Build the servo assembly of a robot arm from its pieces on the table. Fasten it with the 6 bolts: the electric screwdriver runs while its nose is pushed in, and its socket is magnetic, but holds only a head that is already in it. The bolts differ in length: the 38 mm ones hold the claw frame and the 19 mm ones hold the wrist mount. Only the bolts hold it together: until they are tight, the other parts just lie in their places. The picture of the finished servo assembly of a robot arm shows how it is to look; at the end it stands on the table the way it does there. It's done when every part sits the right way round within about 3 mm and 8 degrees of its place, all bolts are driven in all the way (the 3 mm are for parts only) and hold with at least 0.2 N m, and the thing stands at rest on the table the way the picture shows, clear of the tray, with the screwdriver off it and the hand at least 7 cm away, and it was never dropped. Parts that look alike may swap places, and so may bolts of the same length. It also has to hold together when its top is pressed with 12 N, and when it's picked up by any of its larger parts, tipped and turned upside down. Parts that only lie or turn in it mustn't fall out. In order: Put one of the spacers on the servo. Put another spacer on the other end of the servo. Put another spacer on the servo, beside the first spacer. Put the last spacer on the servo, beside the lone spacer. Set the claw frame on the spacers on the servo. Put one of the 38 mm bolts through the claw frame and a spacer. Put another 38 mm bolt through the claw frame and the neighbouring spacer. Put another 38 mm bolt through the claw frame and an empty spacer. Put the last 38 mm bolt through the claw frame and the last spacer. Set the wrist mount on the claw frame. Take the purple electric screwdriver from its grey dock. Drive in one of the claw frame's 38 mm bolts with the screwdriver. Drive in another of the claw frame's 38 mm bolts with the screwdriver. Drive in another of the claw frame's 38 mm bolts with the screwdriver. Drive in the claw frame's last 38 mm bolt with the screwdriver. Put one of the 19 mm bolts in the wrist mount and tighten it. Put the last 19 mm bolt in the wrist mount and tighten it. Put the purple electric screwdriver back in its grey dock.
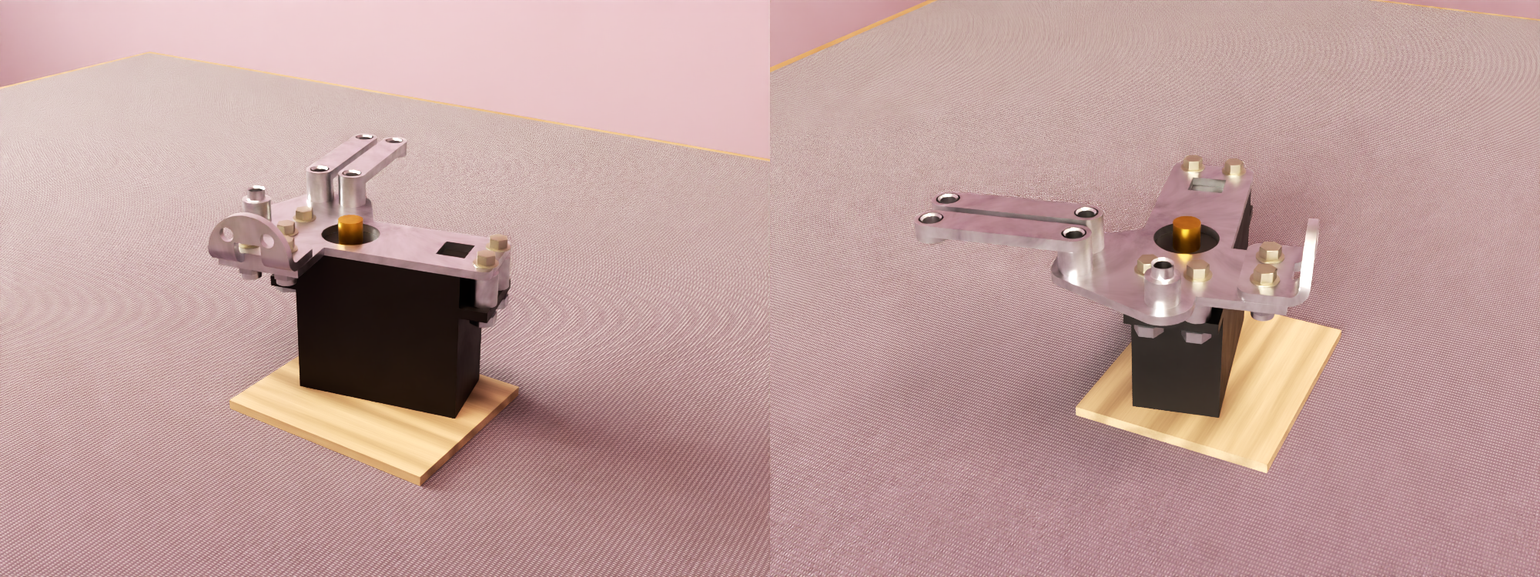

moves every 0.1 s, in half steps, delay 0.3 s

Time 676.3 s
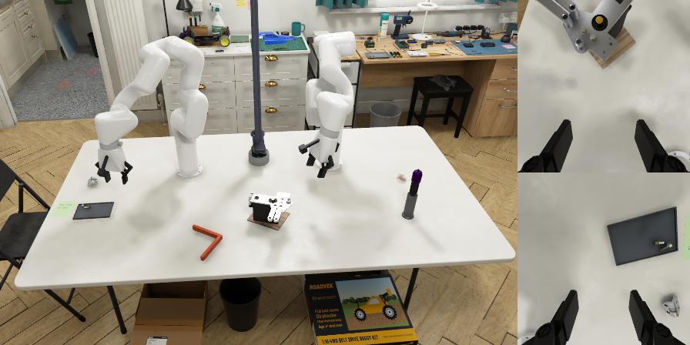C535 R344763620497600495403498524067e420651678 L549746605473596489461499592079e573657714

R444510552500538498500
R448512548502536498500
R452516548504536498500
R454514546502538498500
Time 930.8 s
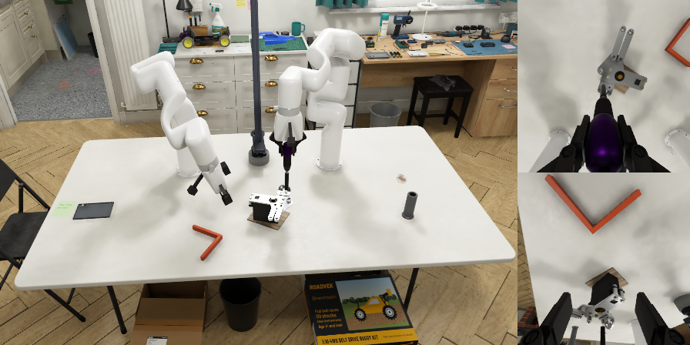C535 R462747569527595513460499592080e400655652 L521716593499600498400499495035e577650687

L498504500
L498506500
L502508500
L502506500
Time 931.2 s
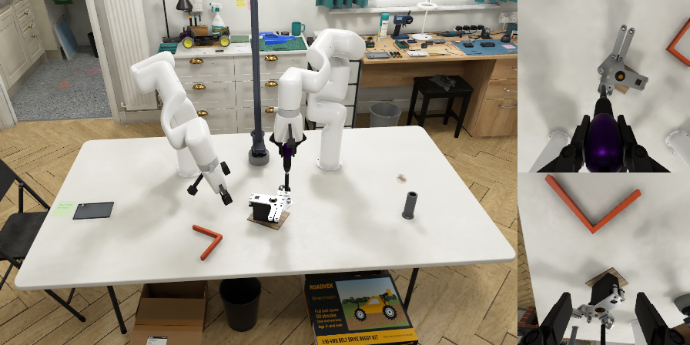C535 R462747569527595513460499592080e400655652 L521718593499600498400499495035e577650687

L502508500
L502512500
L502516500502498500500
L502516500
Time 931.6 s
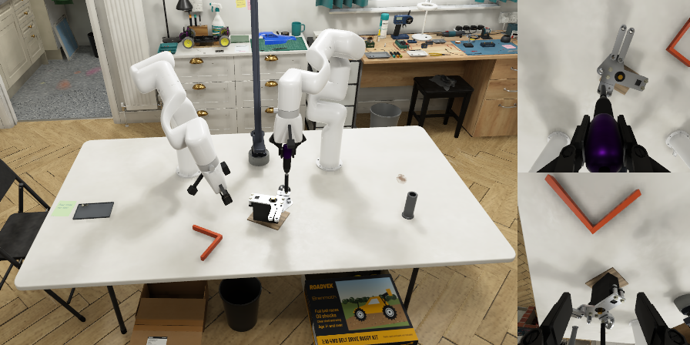C535 R462747569527595513460499592080e400655652 L521718593499600498400499495035e577650687

L502516502
L504516502
L504518502
L504518500500500496500
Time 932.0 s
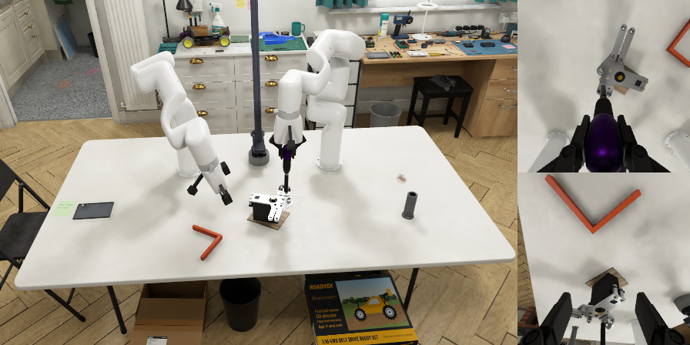C535 R462747569527595513460499592080e400655652 L521719593498600499400498495035e577650686

L500498500500500500500
L502498500498500498500
hold
hold
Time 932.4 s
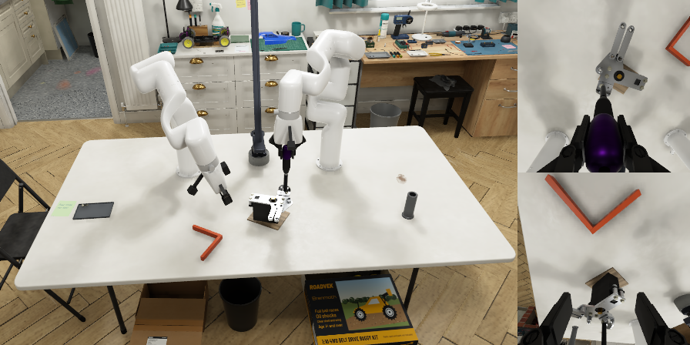C535 R462747569527595513460499592080e400655652 L521719593498600500400498495035e577650686

hold
hold
hold
hold
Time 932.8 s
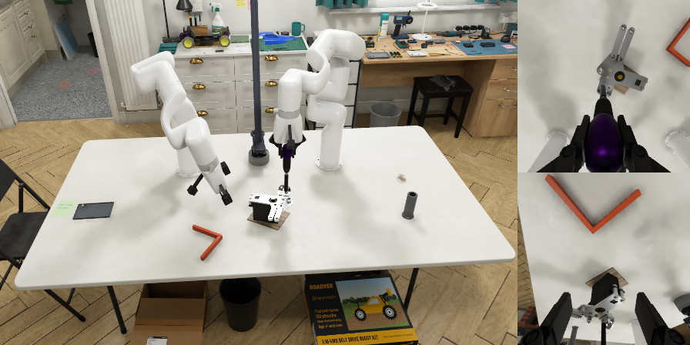C535 R462747569527595513460499592080e400655652 L521718593499600499400499495035e577650686

hold
L504504500
L506504500
L506504502
L506504504500500498500
L502504504
L500504504
L498504504
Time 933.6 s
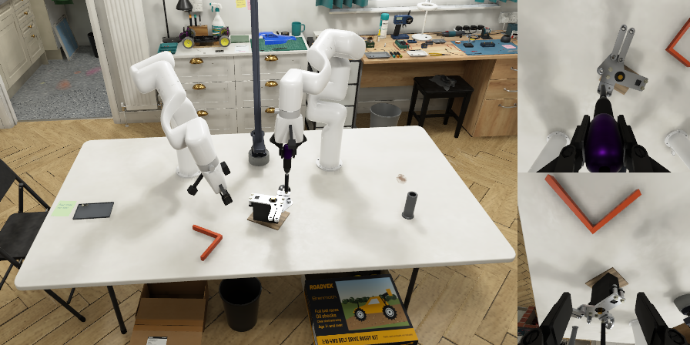C535 R462747569527595513460499592080e400655652 L522718593498600498400498495035e577650687

L496504504
L496506502
L494506498
L496506496
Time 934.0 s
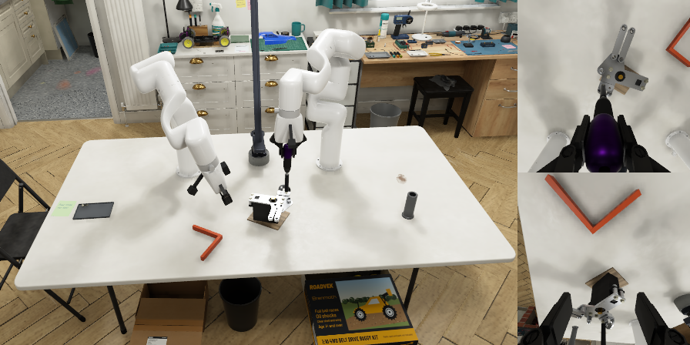C535 R462747569527595513460499592080e400655652 L521718594499600498400499495035e578651687

L498504496
L500504496
L502504496
L504504498
